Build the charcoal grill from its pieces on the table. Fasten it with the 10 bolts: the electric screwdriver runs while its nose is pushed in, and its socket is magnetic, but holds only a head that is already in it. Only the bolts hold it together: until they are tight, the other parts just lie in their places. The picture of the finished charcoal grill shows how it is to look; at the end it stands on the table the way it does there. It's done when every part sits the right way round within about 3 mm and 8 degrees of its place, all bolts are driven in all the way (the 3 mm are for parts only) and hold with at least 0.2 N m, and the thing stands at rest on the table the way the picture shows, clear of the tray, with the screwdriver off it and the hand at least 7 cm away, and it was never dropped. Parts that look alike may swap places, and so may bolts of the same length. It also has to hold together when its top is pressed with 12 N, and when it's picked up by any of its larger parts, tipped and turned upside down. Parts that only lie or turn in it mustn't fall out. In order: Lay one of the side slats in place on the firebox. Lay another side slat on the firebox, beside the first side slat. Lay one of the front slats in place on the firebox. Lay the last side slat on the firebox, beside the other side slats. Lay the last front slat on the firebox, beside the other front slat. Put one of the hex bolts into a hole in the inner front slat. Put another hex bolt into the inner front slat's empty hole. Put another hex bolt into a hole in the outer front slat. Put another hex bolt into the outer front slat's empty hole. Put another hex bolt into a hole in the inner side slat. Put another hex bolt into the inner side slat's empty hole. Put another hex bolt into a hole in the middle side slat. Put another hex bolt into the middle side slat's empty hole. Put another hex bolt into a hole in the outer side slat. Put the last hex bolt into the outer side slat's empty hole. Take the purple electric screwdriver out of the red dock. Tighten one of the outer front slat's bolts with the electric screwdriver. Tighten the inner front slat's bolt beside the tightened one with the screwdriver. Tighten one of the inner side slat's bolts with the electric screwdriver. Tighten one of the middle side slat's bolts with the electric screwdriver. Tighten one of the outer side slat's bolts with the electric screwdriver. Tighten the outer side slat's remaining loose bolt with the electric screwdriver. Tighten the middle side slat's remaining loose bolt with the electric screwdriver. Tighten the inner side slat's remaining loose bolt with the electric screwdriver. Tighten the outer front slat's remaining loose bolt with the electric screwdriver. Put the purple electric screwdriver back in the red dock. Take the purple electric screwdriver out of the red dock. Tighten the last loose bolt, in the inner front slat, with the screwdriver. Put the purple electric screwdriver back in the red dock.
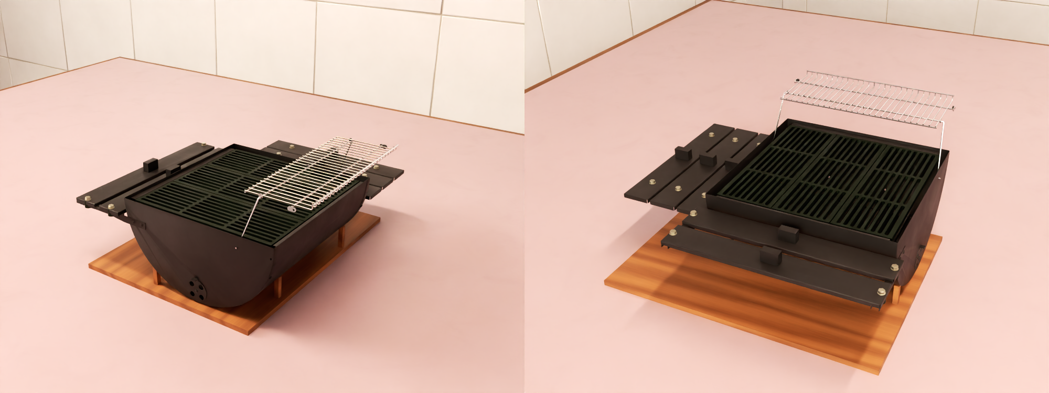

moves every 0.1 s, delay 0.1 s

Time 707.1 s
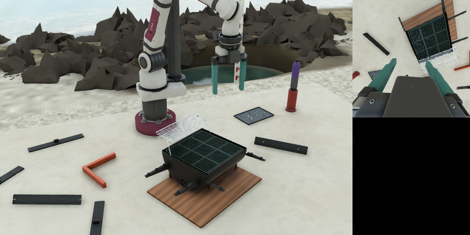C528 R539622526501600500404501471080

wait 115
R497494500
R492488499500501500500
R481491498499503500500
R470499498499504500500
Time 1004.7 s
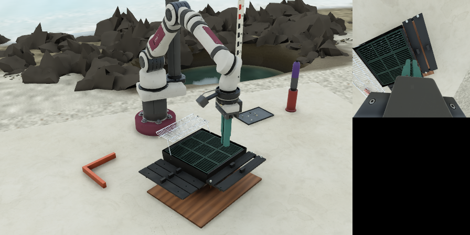C528 R533651490500600502536502407005

R492503460499468500500
R492506463499470500500
R494509469499474500500
R496511474499479500500
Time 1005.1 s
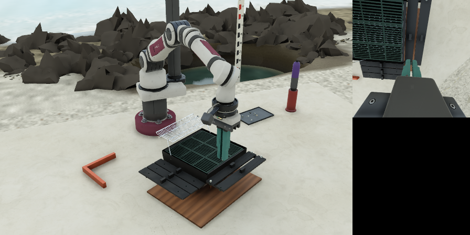C528 R530652474499600501574501432005

R497514479499483500500
R498516482499486499500
R498518486499489499500
R499520490499493500500
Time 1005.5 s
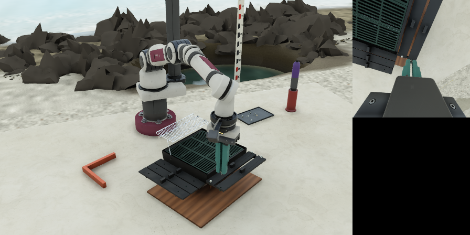C528 R529658465500600501588501452005

R500517494
R500513498500499500500
R500508500
R500503500
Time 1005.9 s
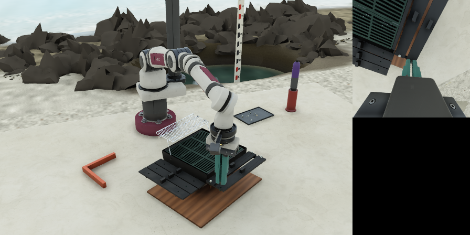C528 R528665463499600501590501456005

hold
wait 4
R500500500500499500490
R500501500500496500500
R500503499500493500500
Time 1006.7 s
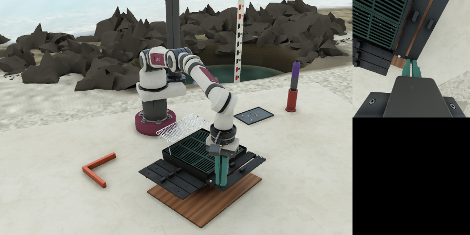C528 R528666463499600501590501457005

R500503499500491500500
R500503500500491500500
R500503501500492500500
R500503500499493500500
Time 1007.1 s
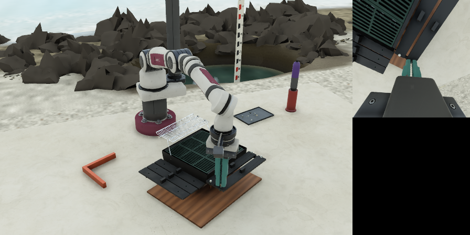C528 R528667463499600501595501468005

R500503500500496500500
R500503500
R499502499
R499503499
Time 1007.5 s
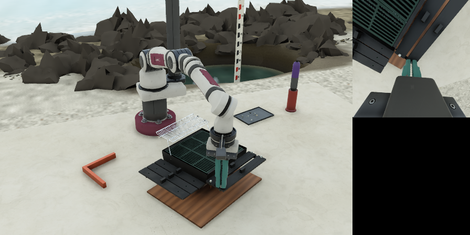C528 R528668463499600500597501474005

R500503500
R501502501
hold
R500502501
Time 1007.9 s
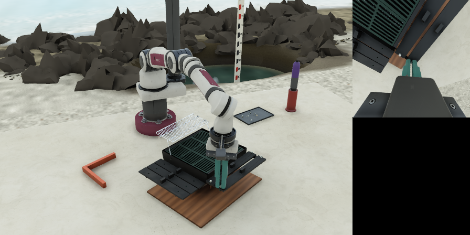C528 R528668463499600500597501474005

R500502500
R501502499
hold
R501502500
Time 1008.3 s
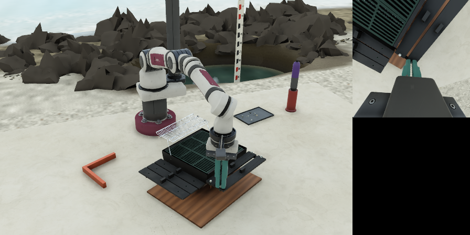C528 R528668463499600501597501474005

hold
hold
hold
hold
hold
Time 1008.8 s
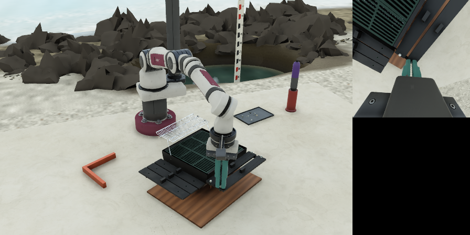C528 R528668463499600500597501474005

hold
hold
R501502500500503499500
R501502500499522499500
R500501500499542500500
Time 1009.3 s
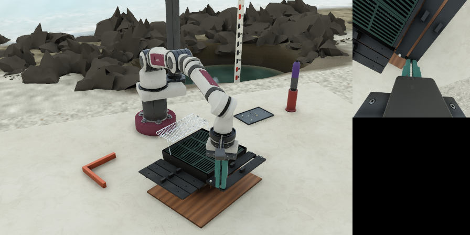C528 R528668463500600500595500468005

R501501500500550500500
R501501500500552500500
R501502500500553500500
R501502500500553499500
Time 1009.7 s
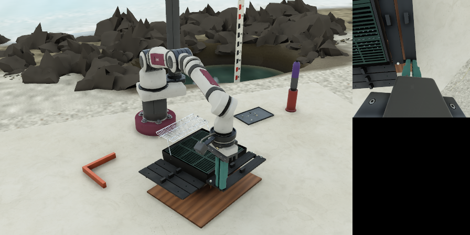C528 R528668463499600500548500412005

R501502500500553499500
R501501500500553499500
R501501500500553500500
R501501500500552500500
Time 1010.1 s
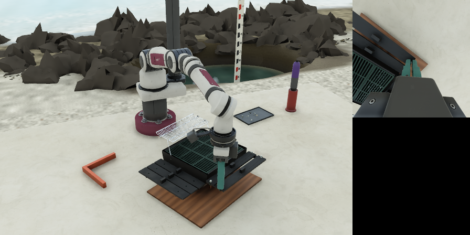C528 R528668463500600500470500405005

R501502500500552499500
R501502500500553499500
R500502500500553499500
R500501500500553499500
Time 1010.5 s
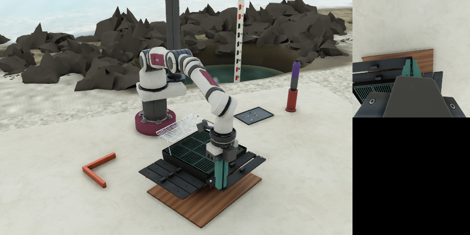C528 R528668464500600500411500454005

R500501500500553500500
R500501500500552500500
R500501500500552500500
R500501500500552500500
